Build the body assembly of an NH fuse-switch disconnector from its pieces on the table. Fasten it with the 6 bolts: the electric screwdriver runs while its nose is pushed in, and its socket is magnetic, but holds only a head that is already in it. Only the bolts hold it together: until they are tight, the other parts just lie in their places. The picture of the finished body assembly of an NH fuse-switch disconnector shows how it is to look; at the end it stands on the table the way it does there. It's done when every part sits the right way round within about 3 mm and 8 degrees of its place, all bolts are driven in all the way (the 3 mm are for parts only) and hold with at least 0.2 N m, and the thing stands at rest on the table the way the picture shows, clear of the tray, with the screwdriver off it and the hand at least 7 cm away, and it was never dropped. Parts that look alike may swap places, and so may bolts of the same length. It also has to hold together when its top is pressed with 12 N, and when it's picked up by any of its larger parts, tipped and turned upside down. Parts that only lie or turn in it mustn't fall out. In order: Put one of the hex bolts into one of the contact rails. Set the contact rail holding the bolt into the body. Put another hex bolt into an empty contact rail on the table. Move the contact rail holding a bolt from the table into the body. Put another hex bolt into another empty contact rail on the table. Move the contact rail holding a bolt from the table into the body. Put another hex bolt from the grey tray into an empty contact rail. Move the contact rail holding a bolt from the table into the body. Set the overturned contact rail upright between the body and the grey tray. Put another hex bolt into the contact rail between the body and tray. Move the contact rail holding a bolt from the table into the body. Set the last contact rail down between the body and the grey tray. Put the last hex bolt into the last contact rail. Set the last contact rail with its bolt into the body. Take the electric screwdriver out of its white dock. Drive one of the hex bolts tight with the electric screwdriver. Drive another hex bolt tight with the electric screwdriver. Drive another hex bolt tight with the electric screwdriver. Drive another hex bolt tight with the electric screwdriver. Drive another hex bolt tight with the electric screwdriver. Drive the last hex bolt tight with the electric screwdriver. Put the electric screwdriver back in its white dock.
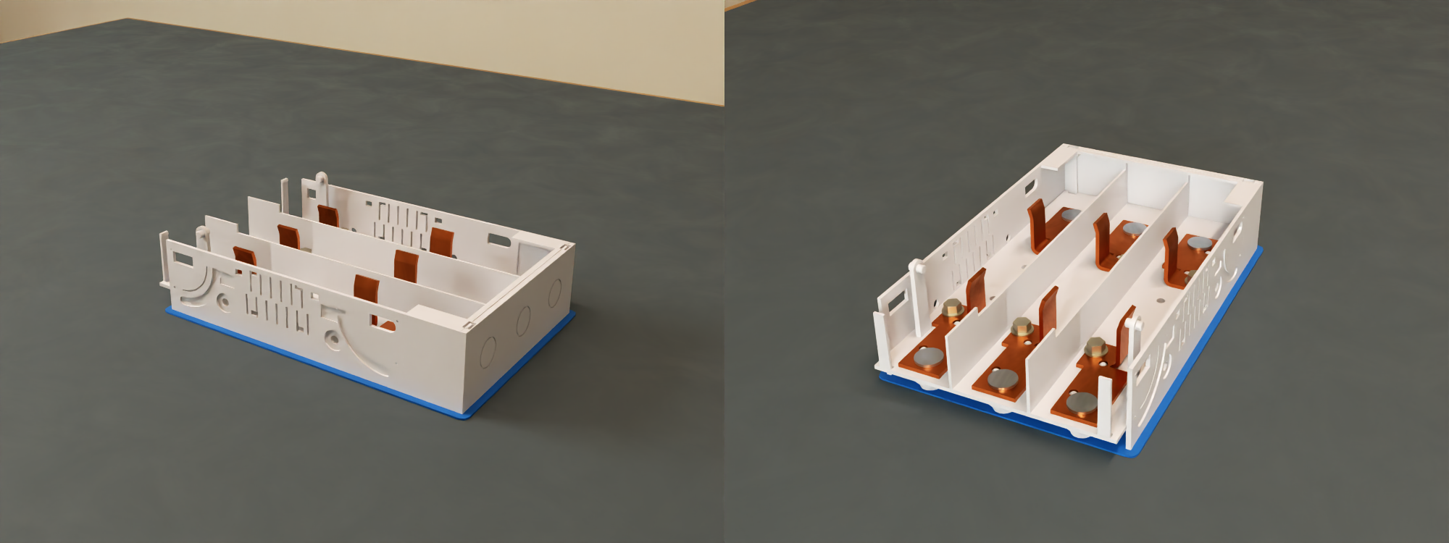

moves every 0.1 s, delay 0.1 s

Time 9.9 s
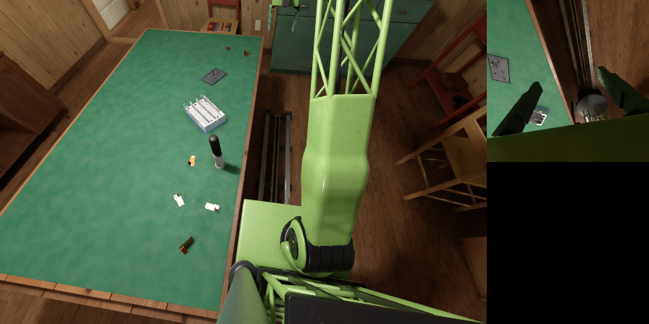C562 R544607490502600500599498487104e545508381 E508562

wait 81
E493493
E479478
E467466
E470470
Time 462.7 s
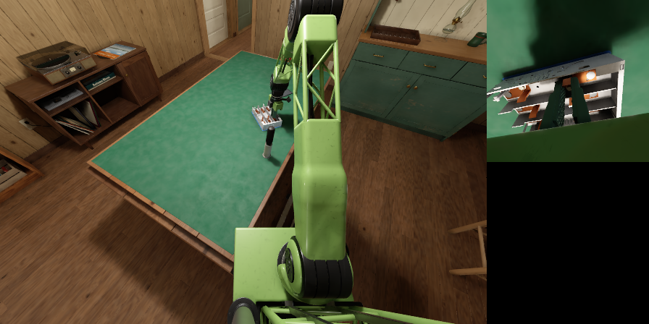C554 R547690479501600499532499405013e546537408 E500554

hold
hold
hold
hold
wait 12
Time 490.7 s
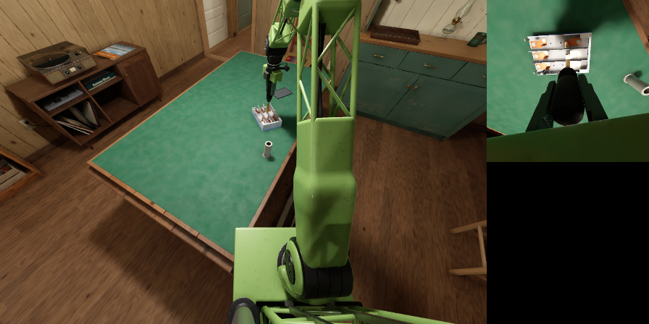C554 R536646475502600500551499414037e539512387 E500554

R500514500
R500506500
hold
R500498500
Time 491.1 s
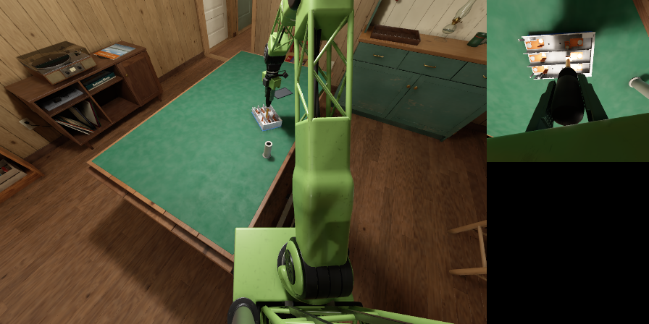C554 R536652475502600500551499414037e539514389 E500554

hold
hold
hold
hold
hold
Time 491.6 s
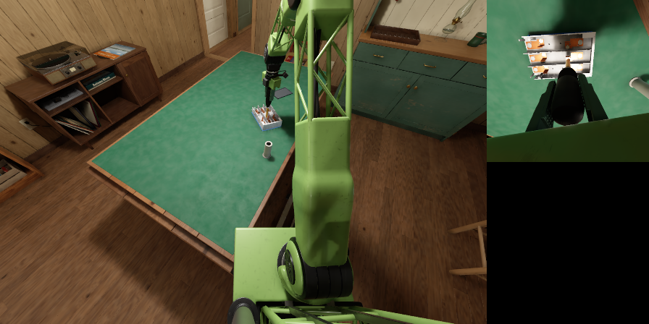C554 R536652476502600500551499414037e539514389 E500554

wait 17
R500503499
R499508498
R499509498
R500506499
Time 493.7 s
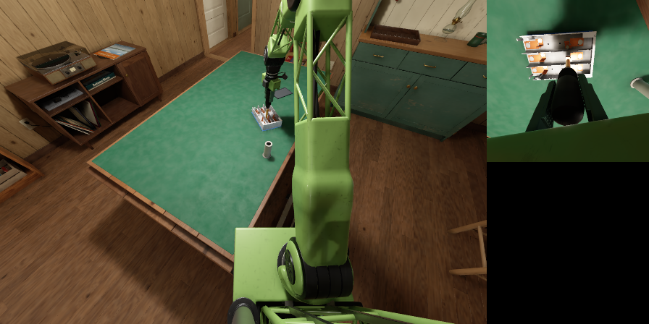C554 R535655475502600500551499414037e539515390 E500554

R500506500
R500506500
hold
R500503499
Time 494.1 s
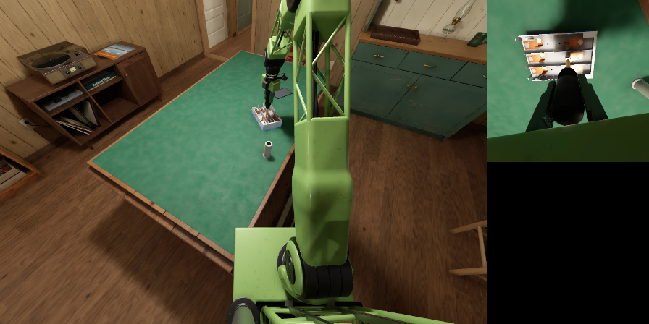C554 R535656475501600500551499414037e539515390 E500554

R500505500
R500505500
R500505500
hold
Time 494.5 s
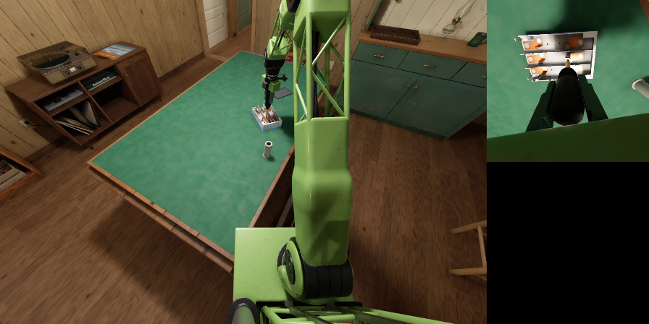C554 R535656475501600500551499414037e539516391 E500554

R500505500
R500506500
hold
R500506500
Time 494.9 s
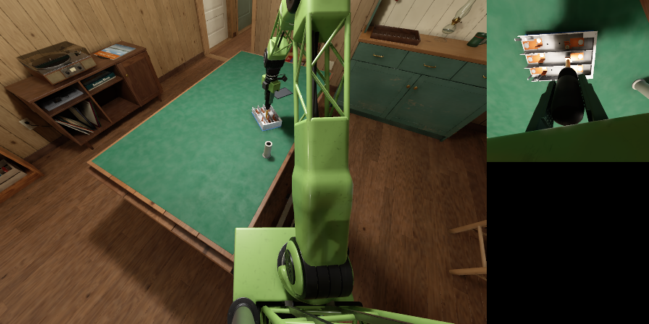C554 R535657475501600500551499414037e539516391 E500554

hold
R500507500
hold
hold
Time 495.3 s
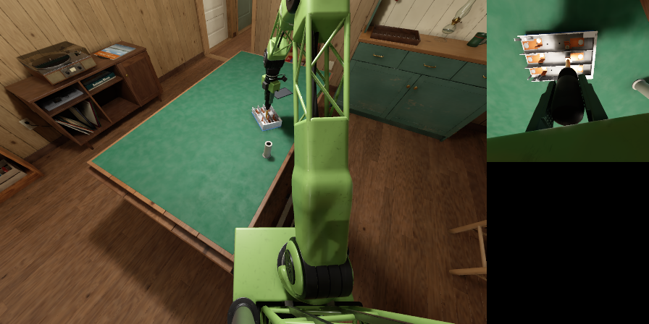C554 R535657475501600500551499414037e539516391 E500554

hold
hold
hold
R500506500
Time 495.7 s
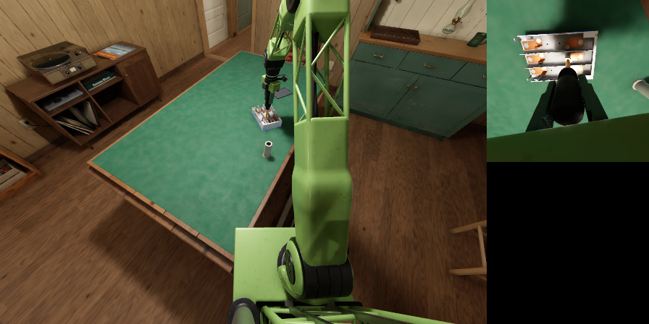C554 R535657475502600500551499414037e539516391 E500554

hold
hold
R500506499
hold
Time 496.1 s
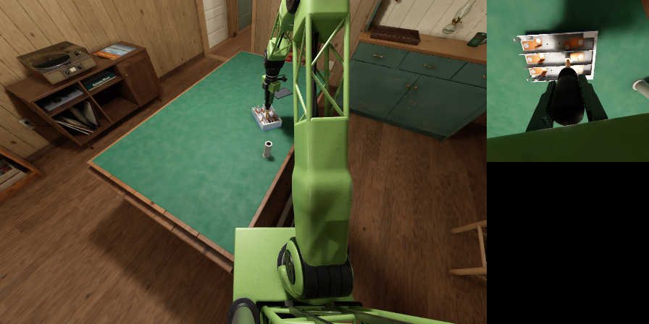C554 R535657475501600500551499414037e539516391 E500554

R500506500
hold
R500506500
R500507500500501500500
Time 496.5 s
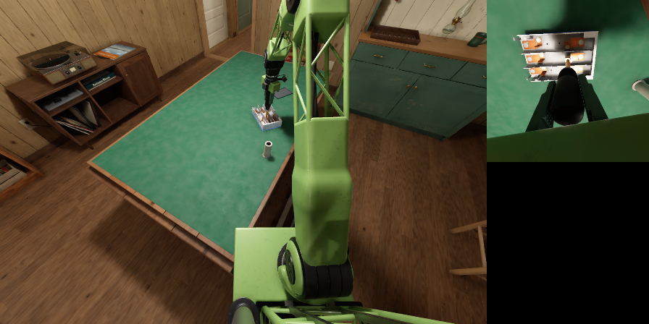C554 R535657475501600500551499414037e539516391 E500554

R500507500
hold
hold
hold
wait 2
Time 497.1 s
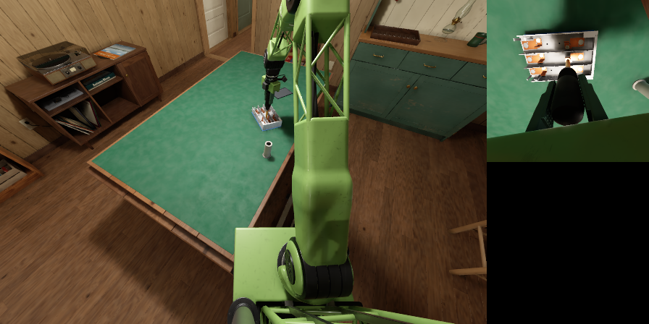C554 R535657475501600500551499414037e539516391 E500554

hold
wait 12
R500505499
R500500499
R500495499
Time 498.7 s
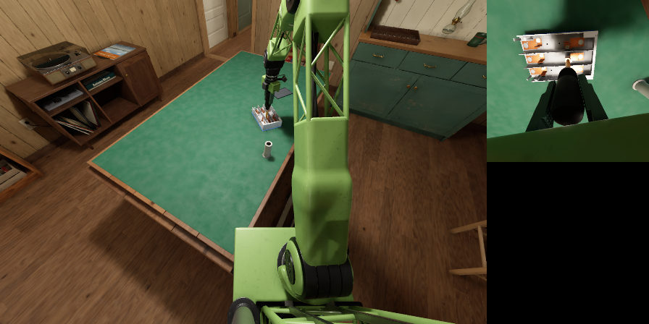C554 R535657475501600500551499414037e539516391 E500554

R500492500
R501488500
R502481500
R503480500
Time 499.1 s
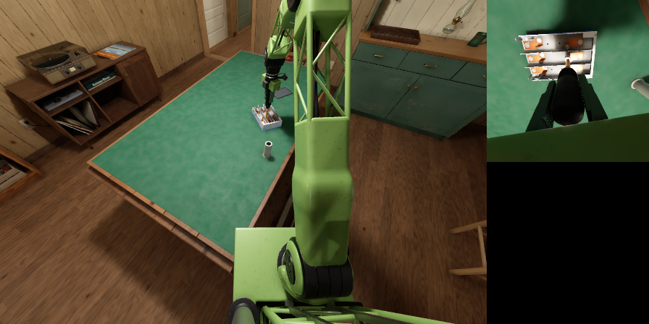C554 R536653475501600500551499414037e539513388 E500554

R504485501
R507490503
R512492505
R516495507
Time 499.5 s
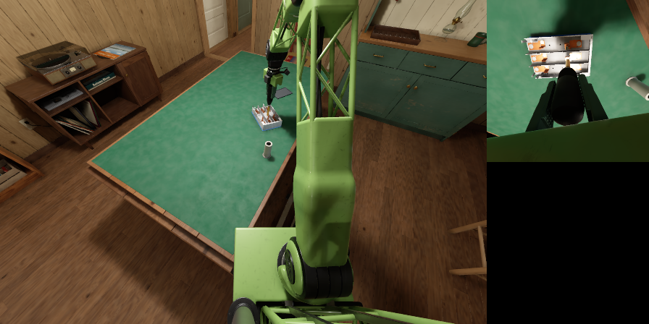C554 R538647476501600500551499414037e541512387 E500554

R517500507
R514505505
R508507502
R504508501
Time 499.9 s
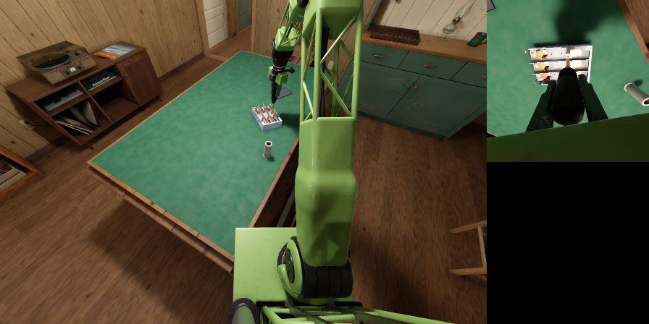C554 R545648478501600500551499414037e545514389 E500554

R501509500
R500508500
hold
R500500500
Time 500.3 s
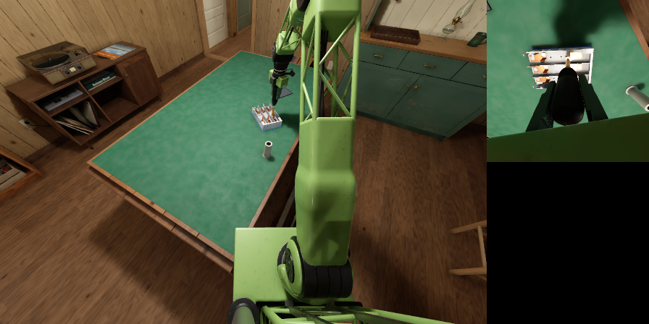C554 R545652478501600500551499414037e545515390 E500554

hold
hold
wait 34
R499501499
R498506499
